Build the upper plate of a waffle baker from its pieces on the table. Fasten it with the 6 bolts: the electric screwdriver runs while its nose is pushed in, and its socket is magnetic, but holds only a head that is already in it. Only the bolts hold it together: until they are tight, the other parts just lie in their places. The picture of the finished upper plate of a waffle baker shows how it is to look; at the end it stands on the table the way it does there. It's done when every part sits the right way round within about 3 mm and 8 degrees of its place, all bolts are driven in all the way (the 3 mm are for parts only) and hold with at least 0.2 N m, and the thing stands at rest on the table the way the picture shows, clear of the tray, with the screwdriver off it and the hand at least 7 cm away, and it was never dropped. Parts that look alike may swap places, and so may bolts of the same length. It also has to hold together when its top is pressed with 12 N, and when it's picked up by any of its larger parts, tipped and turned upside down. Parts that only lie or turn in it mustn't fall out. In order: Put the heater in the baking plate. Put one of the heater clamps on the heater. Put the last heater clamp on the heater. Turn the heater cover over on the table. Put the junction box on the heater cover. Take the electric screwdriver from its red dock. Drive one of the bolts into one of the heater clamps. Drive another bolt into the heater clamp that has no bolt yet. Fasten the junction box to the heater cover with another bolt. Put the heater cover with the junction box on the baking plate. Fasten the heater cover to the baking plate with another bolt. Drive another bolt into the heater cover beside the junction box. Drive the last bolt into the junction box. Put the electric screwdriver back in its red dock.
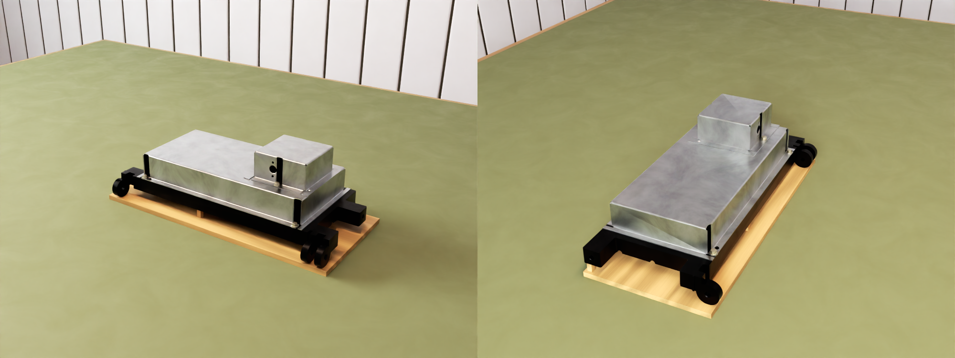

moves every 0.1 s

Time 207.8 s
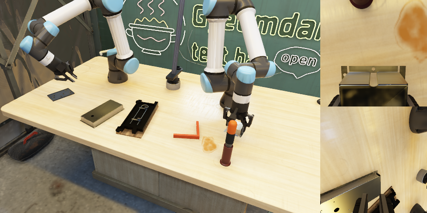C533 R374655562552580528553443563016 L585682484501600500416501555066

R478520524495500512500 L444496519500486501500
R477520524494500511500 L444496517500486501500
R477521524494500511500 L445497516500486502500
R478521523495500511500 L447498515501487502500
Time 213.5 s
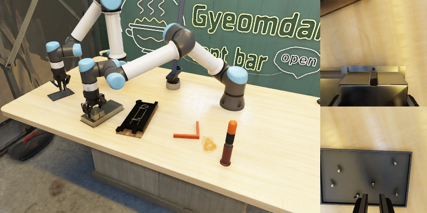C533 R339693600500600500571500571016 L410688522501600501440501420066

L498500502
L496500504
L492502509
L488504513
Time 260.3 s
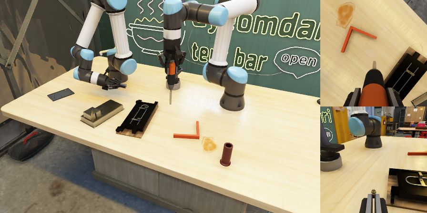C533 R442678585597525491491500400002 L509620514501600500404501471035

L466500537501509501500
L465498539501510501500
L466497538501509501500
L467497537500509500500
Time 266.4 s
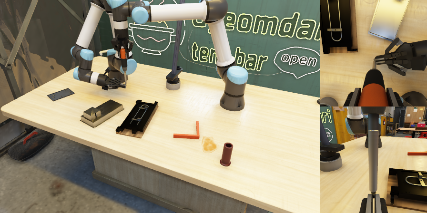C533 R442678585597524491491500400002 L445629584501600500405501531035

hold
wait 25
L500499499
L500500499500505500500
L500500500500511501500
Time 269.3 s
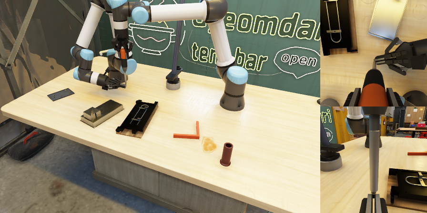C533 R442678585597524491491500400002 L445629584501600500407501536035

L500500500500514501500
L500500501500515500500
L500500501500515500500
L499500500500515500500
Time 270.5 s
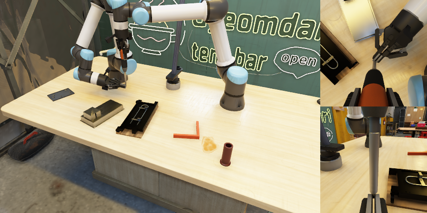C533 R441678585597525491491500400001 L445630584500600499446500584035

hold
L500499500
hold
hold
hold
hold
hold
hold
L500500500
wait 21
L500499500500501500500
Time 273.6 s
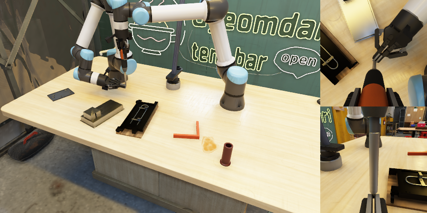C533 R441678585597525491491500400001 L445630584499600499446500584035

L500499500500506500500
L500500501500512500500
L500500501500515500500
L500499500500515500500
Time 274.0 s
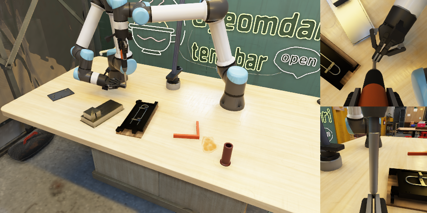C533 R442678585597525491491500400001 L445630584499600499462501593035

L500499500501515500500
L500500499501514500500
L500500500500515500500
L500499500500515500500
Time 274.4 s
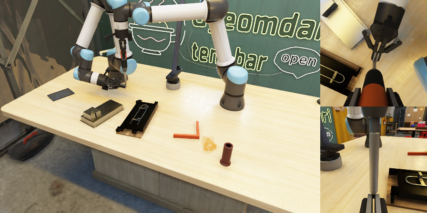C533 R442678585597525491491500400001 L445630584499600499484501599035

L501499500500514500500
L501500500500514500500
L500500501500515500500
L499499500500514500500
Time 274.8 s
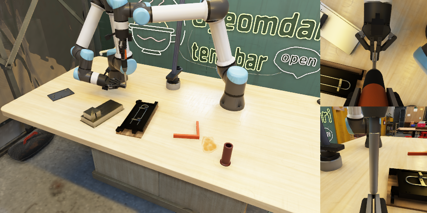C533 R442678585597525491491500400001 L445630584499600499506501600035

L500499500500508500500
L500499500501503500500
hold
hold
hold
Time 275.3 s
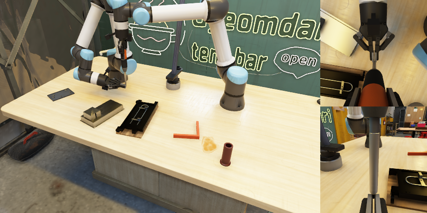C533 R442678585597525491491500400001 L445630584499600500511500599035

hold
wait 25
L500497501
L500493501
L500490500
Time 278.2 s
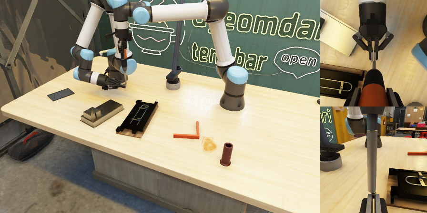C533 R441678585597524491491500400001 L445629584499600500511500599035

L500488499
L500488500
L500491500
L500495500
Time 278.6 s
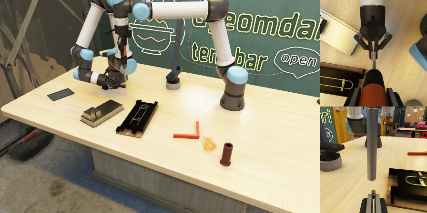C533 R442678585597524491491500400001 L445624584499600500511500599035

L500498499
hold
hold
hold
hold
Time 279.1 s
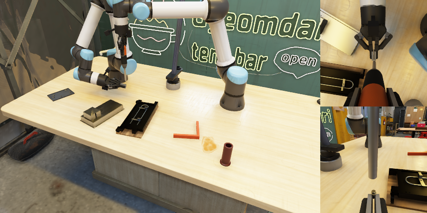C533 R442678585597524491491500400001 L445624584499600500511500599035

hold
hold
hold
hold
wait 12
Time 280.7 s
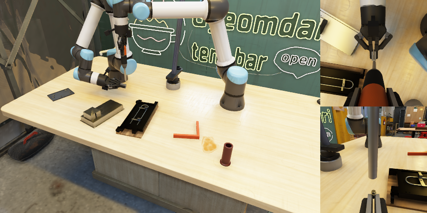C533 R442678585597524491491500400001 L445624584499600500511500599035

hold
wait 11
L500499500500497500500
L500499500500492500500
L500500500500484500500
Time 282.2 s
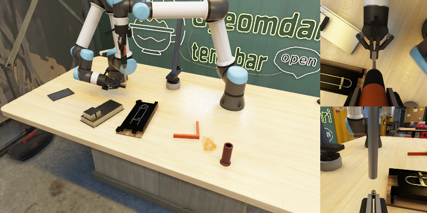C533 R442678585597524491491500400001 L445624584499600500502500600035

L500500501500475499500
L499501501500470499500
L499502500500469499500
L499502500500469499500
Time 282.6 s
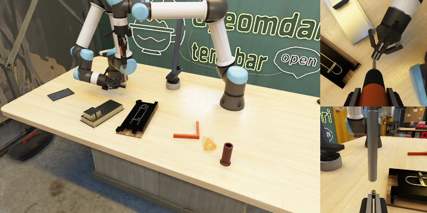C533 R442678585597524491491500400001 L445625584500600500458500591035

L500501500500469499500
L500501500500468499500
L500501500500468500500
L499501500499469500500
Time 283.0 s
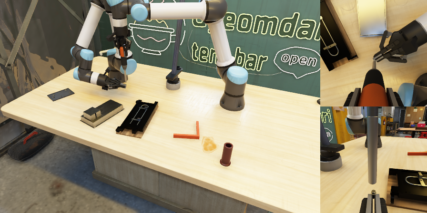C533 R442678585597524491491500400001 L445626584501600500420501560035

L499500500499468499500
L499501500500468499500
L500501501500468500500
L500502501499468500500
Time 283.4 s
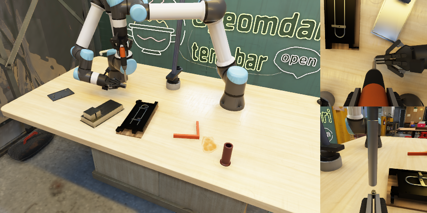C533 R442678585597524491491500400001 L444627584502600500401502516035

L499501500499468499500
L499502500499470499500
L499503500499472499500
L500503501499479500500
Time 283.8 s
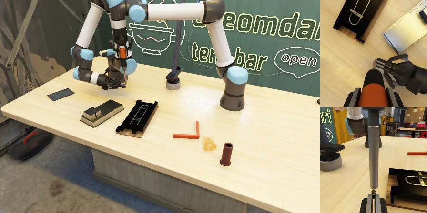C533 R442678585597524491491500400001 L444629584504600499404504472035

L500502501500488500500
L500500501500495500500
hold
L500499500
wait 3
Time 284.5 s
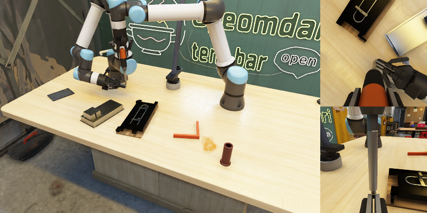C533 R442678585597524491491500400001 L444629585504600499406504465035

hold
hold
hold
hold
hold
hold
L500499500500499500500
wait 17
L498499500
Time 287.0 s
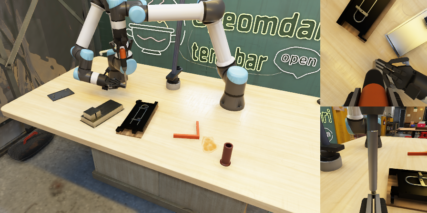C533 R442678585597524491491500400001 L444629585504600499407504464035

L497500500500502500500
L498501500500507500500
L500500499500512500500
L501499500500515500500
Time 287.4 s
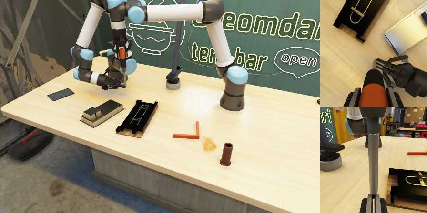C533 R442678585597524491491500400001 L443630584504600499404504474035

L501499500500515500500
L500500501500515500500
L500500501500515500500
L499500501500515500500
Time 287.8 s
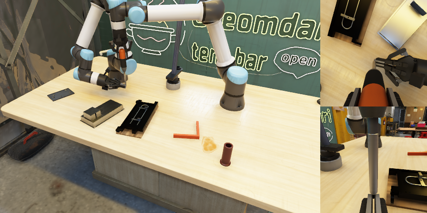C533 R442678585597524491491500400001 L443630585504600498400504497035

L499500500500515500500
L499500500501514500500
L499500500501514500500
L500500500500515501500
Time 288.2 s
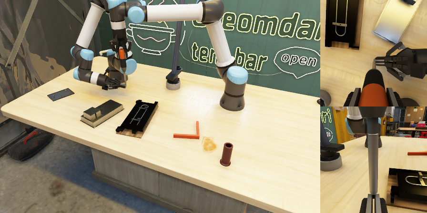C533 R441678585597525491491500400001 L443630585504600498402505519035

L500500500500513501500
L500499500500508501500
hold
hold
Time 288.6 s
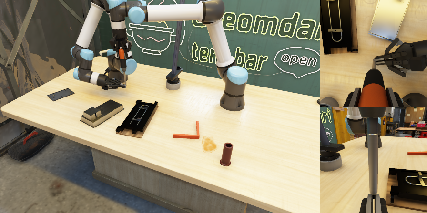C533 R441678585597525491491500400002 L443630585504600498405504532035

hold
hold
hold
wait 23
L500500500500501500500
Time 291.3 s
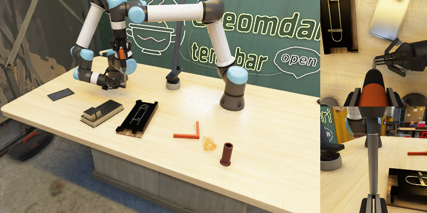C533 R441678585597525491491500400002 L443630585504600498405504531035

L500500500500507500500
L500500500500513500500
L500499501500515500500
L499499501500514501500
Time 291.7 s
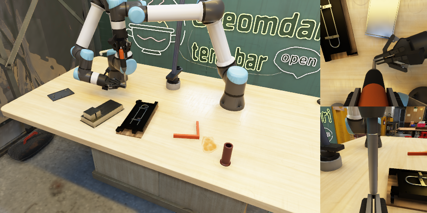C533 R442678585597525491491500400002 L443630585504600497413504548035

L499500500500515501500
L499500499501515500500
L500499499501515500500
L500499500500515501500
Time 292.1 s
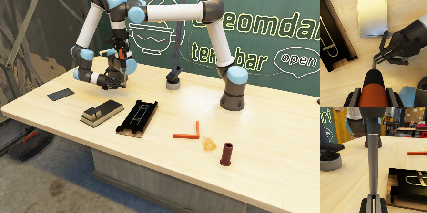C533 R441678585597525491491500400002 L443630585503600498426504567035

L501499500500514501500
L500500500500514501500
L500500500500515501500
L499499501500513500500
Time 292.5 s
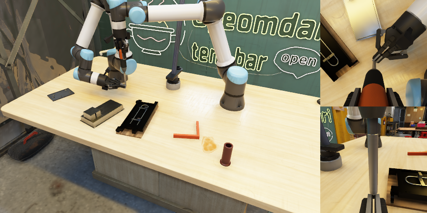C533 R441678585597525491491500400002 L443630585503600498443504582035

L499499500500508500500
L500499500
hold
hold
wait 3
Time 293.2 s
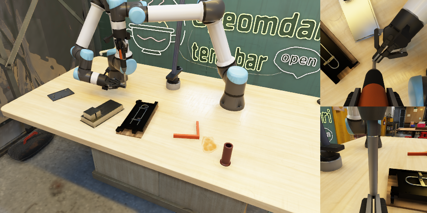C533 R441678585597524491491500400002 L443630585503600497446504584035

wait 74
R501501500500500500505
hold
hold
hold
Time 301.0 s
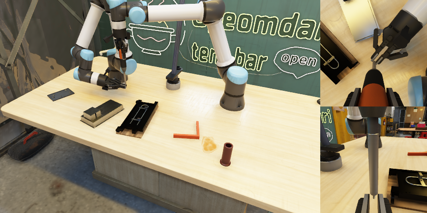C533 R442678585597524491491500400011 L443630585502600497446504584035

hold
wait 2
R497500500 L500496500
R494500500 L501492500
R486501500500500502500 L503490494
